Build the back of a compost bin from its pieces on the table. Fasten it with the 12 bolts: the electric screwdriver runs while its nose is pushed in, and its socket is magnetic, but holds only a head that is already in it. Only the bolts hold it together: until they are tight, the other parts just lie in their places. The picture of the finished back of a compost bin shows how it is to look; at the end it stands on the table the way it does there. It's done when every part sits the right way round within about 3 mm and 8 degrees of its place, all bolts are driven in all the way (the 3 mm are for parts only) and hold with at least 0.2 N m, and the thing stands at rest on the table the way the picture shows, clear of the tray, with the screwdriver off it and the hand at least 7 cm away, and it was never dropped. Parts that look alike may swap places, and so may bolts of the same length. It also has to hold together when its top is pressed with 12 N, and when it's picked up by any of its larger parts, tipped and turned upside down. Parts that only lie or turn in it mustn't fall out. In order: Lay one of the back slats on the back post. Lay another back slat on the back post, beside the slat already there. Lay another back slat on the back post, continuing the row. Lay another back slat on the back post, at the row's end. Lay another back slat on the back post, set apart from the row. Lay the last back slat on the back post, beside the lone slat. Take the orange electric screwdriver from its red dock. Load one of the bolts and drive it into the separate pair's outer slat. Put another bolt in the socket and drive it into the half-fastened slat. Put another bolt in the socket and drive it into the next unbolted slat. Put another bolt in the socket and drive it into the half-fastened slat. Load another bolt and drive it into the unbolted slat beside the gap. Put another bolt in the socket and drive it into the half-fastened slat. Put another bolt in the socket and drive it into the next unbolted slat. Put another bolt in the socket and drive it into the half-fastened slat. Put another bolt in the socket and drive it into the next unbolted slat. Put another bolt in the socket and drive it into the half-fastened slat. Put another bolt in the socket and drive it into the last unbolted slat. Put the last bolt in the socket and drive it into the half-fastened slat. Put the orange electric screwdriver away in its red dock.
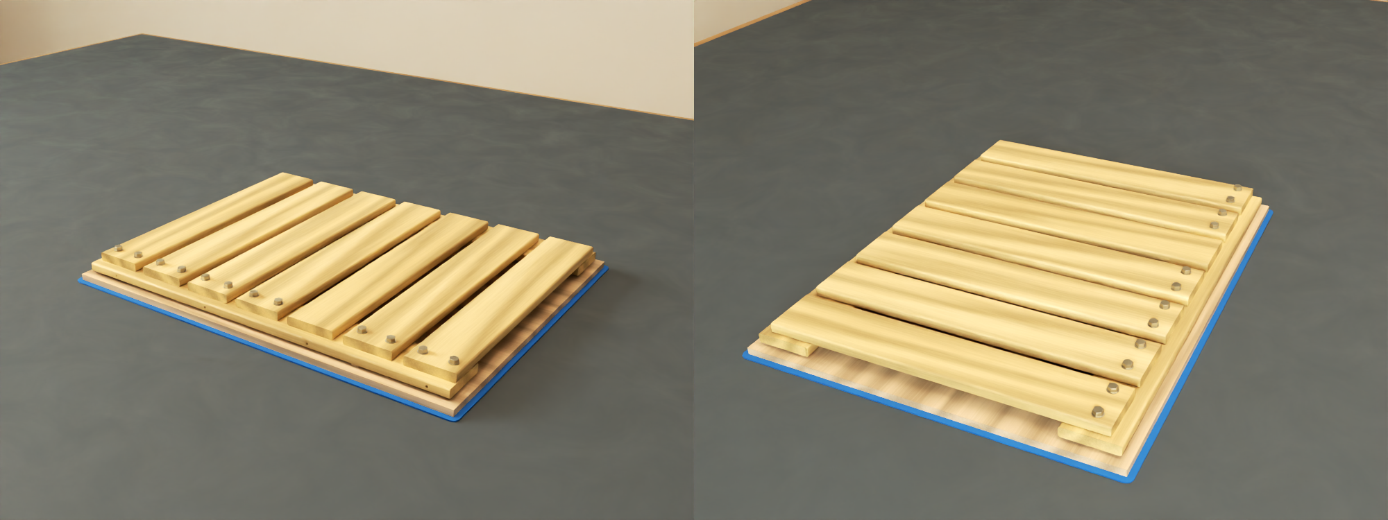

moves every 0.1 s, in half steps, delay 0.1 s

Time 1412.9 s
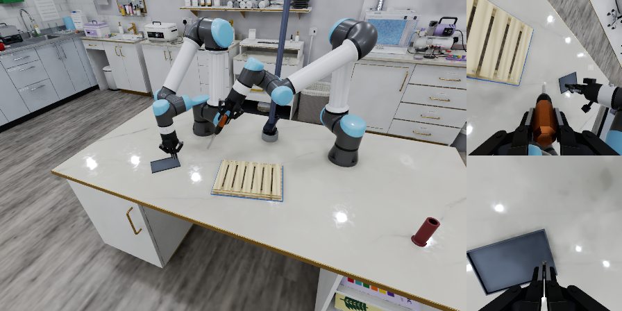C537 R416690497508600501600492504001 L482640499450586490415449487029

R549494497514556470500
R553492496517562467500
R558492496524564465500
R560490496528564464500
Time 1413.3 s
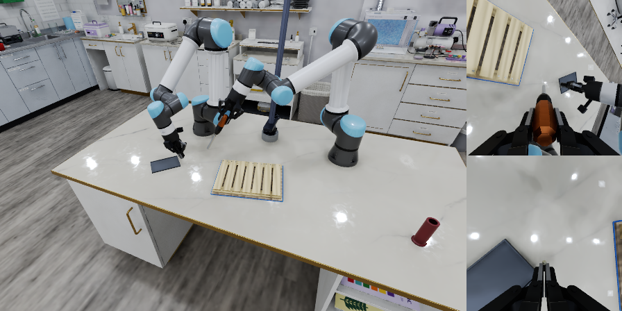C537 R428689496532595505587473459001 L482640499450586490415449487029

R560490496533564464500
R558490496537562465500
R560490496542558466500
R561490495544556467500
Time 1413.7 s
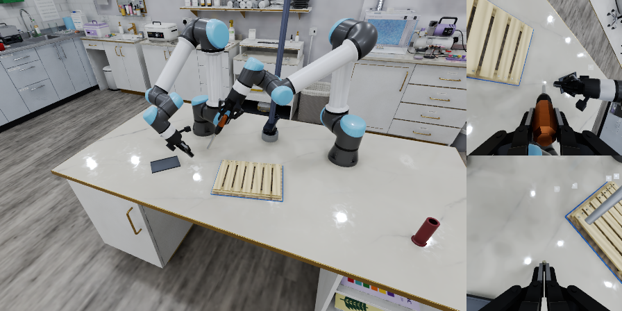C537 R441687495557581509550473418001 L482640499450586490415449487029

R555492495543548470500
R549492495540540475500
R539492496533530479500
R527490500522520484500
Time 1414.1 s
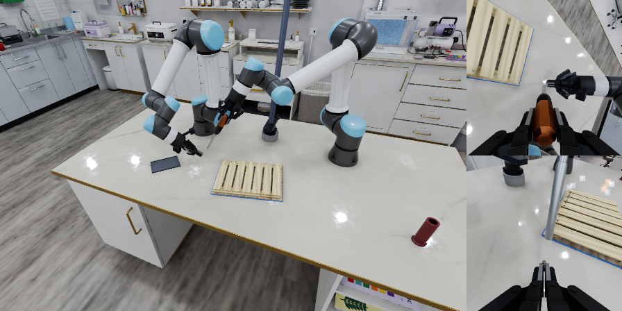C537 R452685494574566511520494402001 L482640500450586490415449487029

R517490501514510491500
R508492499507504496500
hold
hold
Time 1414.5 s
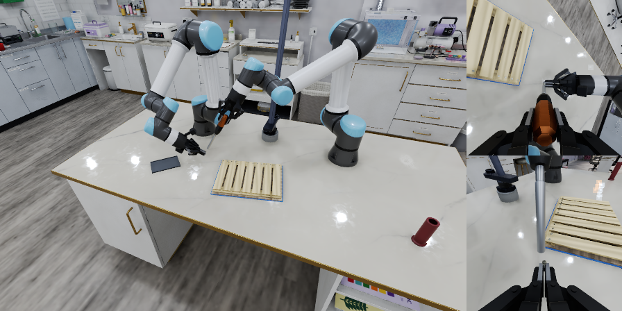C537 R454683494577562511514500401001 L482640499450586490415449487029

hold
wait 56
R503498501501500496500
R505494503501500489500
R508494504501500483500
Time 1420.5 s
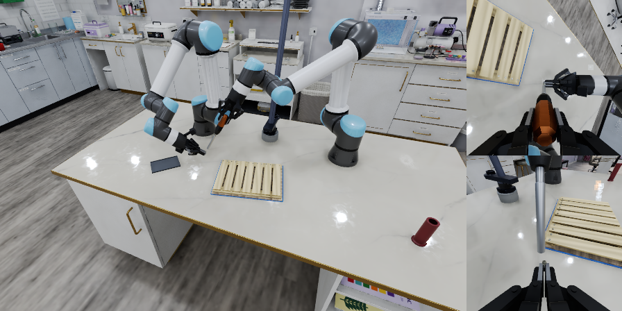C537 R454683494579560511514500401001 L482640499450586490415449487029

R508494506503500478500
R508494506504500480500
R506494505503500489500
R503494501501500496500
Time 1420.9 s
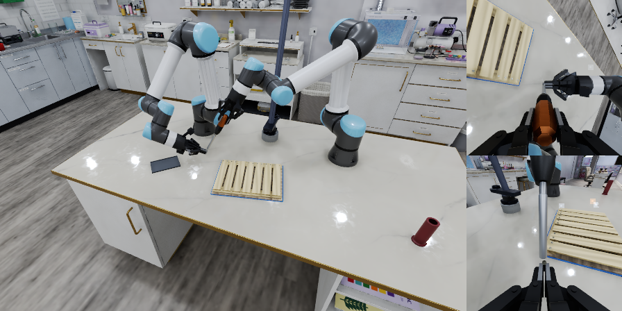C537 R456681495586549512514499401001 L482640500450586490415449487029

hold
R503498501
R504496501
R504496501
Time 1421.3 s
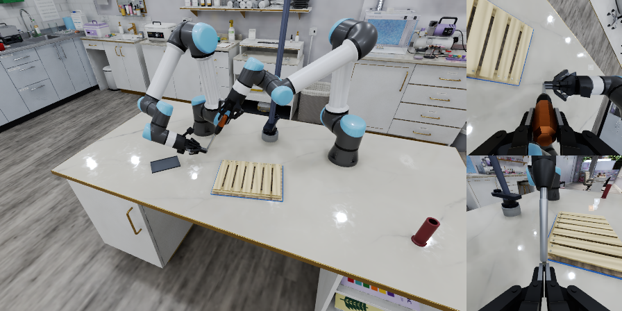C537 R457681496587548512514499401001 L482640499450586490415449487029

hold
R504500501
hold
R504498499500500506500
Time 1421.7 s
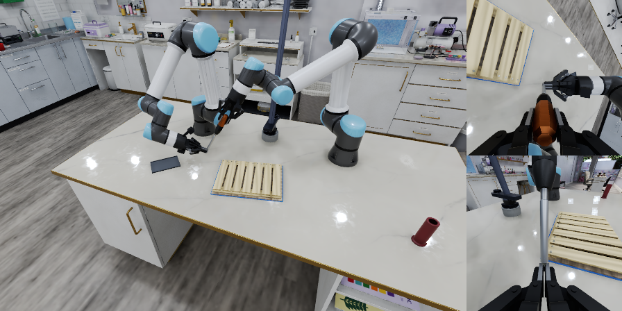C537 R457681496587548512514499401001 L482640499451586490415450487029

R502496499499500515500
R501496502496500520500
R501494502497500522500
R502492499497500516500
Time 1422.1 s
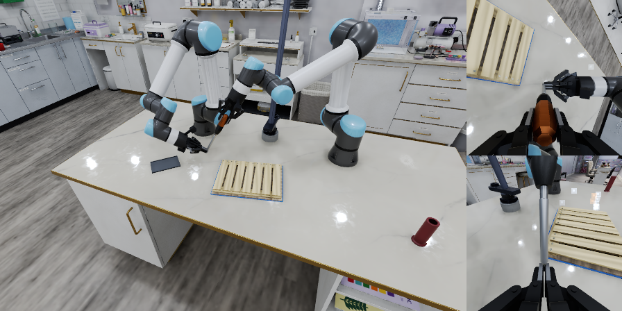C537 R457680496581558511514499401001 L482640500451586490415450487029

R504492501498500507500
R507492502
R507490502
R506492500 L496506499
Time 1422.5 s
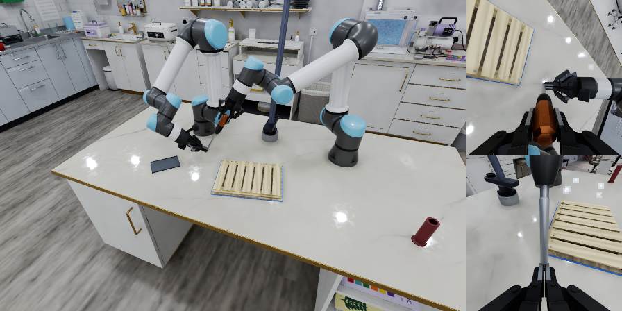C537 R458679496577563511514499401002 L482639500451586490415450487029

R504496501 L497504499
R503500501
R498502501
R496502501
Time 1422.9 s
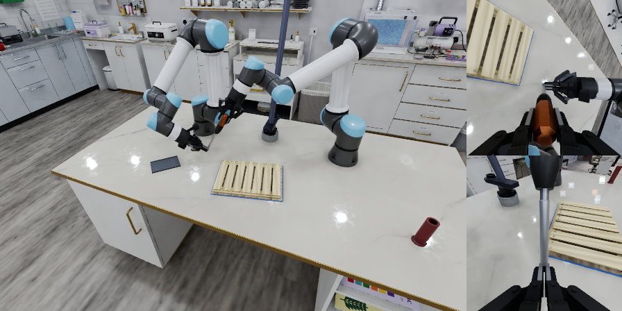C537 R458679496577563510514499401002 L482639499450586490415449487029

hold
hold
R502498499
hold
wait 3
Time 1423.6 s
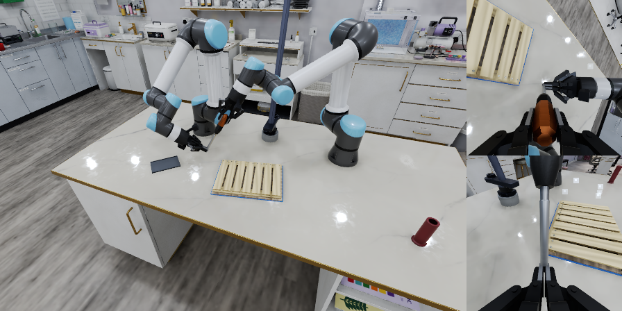C537 R457679496577563511514499401001 L482639499450586490415449487029

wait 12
R500500500
R498504501502500499514
R498502501502500499504
R500500500500500500500
hold
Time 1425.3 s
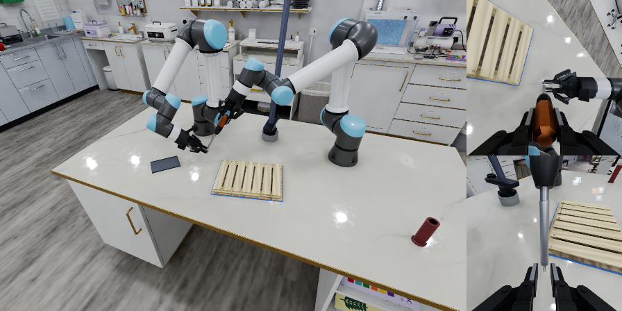C537 R457679496577562511514500401011 L482640499450586490415449487029

R500500500
R496498499
R491494497500500500540
R484482497 L502494499
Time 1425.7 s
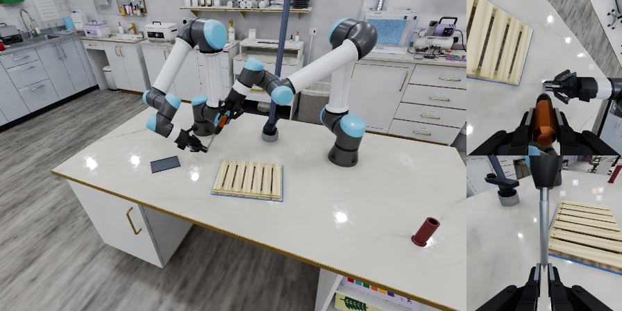C537 R456679496577562511514500401010 L482640499450586490415449487029

R478470497 L506488500
R480462498 L513484500
R489460499 L521484500499500498500
R496466499 L532490496500500494500
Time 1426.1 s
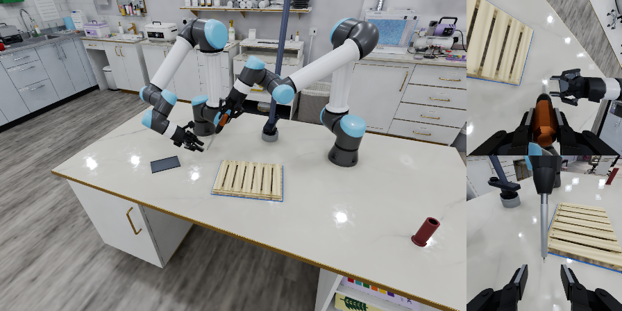C537 R452672495577563511514499401050 L484638499450586490415449487029

R500478500 L547500489501500491500
L568506483504500486500
R500498500 L586508479504500480500
L598508477503500476500
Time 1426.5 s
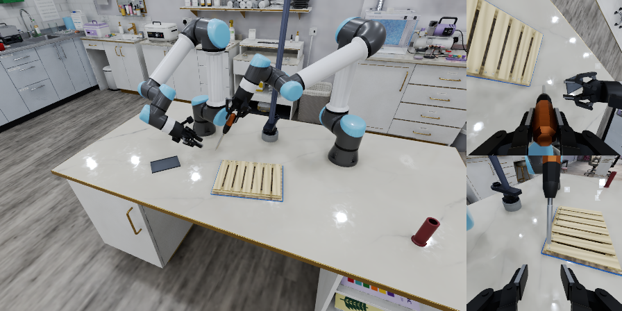C537 R452668495577563511514499401050 L496638497458590492411457486029

L605508475503500476500
L607508474503500476500
L610508475502500474500
L612508475502500474500
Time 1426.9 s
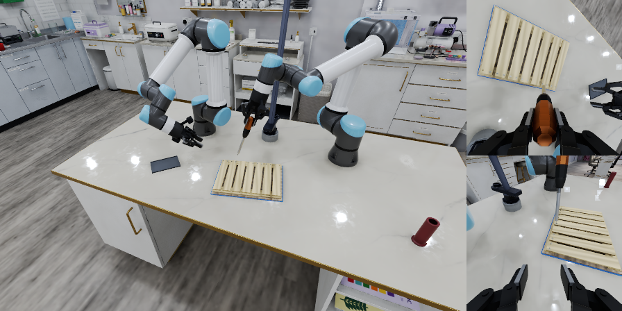C537 R452668495577562511514499401050 L519640491473596494405473486029

L610508475504500473500
L604508477504500473500
L592510479501500477500
L572516483501500483500
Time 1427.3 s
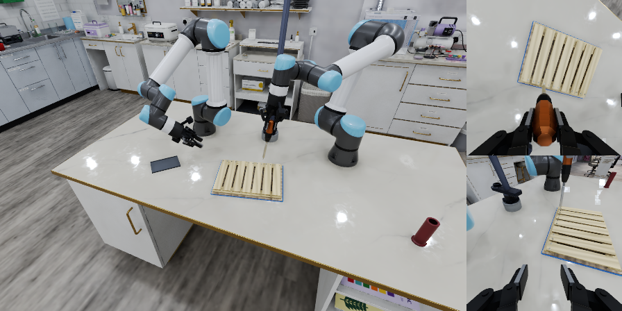C537 R452668495577562511514499401050 L542642486490600497402490486029

L551522488502500487500
L529520493501500491500
L511514496
L503506497499500498500
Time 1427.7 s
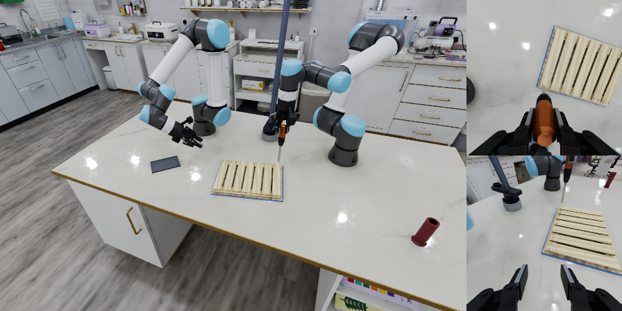C537 R452668495577562511514499401050 L552647484498600498401498485029

hold
L500500500
hold
hold
hold
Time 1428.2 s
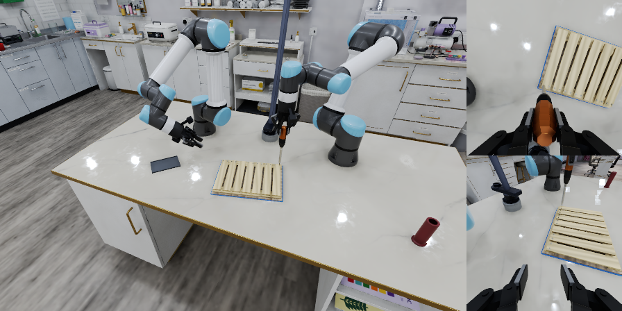C537 R452668495577563511514499401050 L552648484499600498401499486029

hold
hold
hold
hold
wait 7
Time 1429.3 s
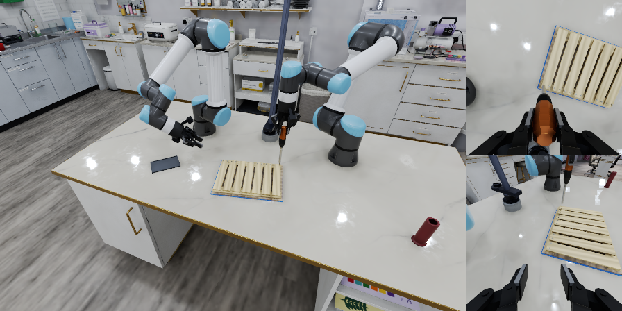C537 R452668495577562511514499401050 L552648484499600498401499486029

hold
hold
hold
hold
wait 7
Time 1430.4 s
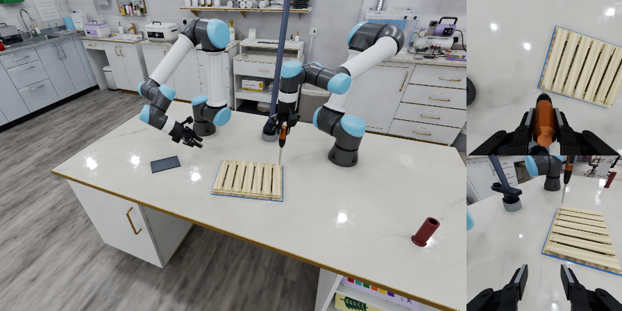C537 R452668495577562511514499401050 L552648484499600498401499486029

hold
hold
hold
hold
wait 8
